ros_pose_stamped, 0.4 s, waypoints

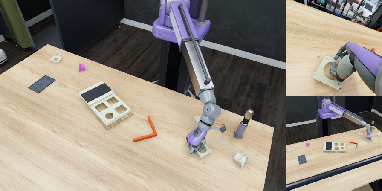R 763 471 12, 13 25 -96, 86 -50 -1, 0, tips 18 37 104, 19 59 104, 7 33 72, -8 29 66, -17 31 59. Base. Camera 1425 511 1021, -62 -33 -71, -48 88 1
pose: {position: {x: 0.7632, y: 0.4709, z: 0.0117}, orientation: {x: -0.859, y: -0.493, z: -0.121, w: 0.074}}
gripper: {position: 0.0000}
thumb: {thumb_x: 0.0183, thumb_y: 0.0366, thumb_z: 0.1035}
index: {index_x: 0.0191, index_y: 0.0588, index_z: 0.1038}
middle: {middle_x: 0.0067, middle_y: 0.0330, middle_z: 0.0724}
ring: {ring_x: -0.0083, ring_y: 0.0291, ring_z: 0.0661}
little: {little_x: -0.0173, little_y: 0.0312, little_z: 0.0586}
base: {forward: 0.0000, left: 0.0000, turn_left: 0.000}

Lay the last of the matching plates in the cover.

pose: {position: {x: 0.7632, y: 0.4709, z: 0.0117}, orientation: {x: -0.858, y: -0.493, z: -0.121, w: 0.075}}
thumb: {thumb_x: 0.0178, thumb_y: 0.0395, thumb_z: 0.1020}
index: {index_x: 0.0192, index_y: 0.0547, index_z: 0.1027}
middle: {middle_x: 0.0067, middle_y: 0.0331, middle_z: 0.0724}
ring: {ring_x: -0.0080, ring_y: 0.0286, ring_z: 0.0645}
little: {little_x: -0.0166, little_y: 0.0314, little_z: 0.0597}
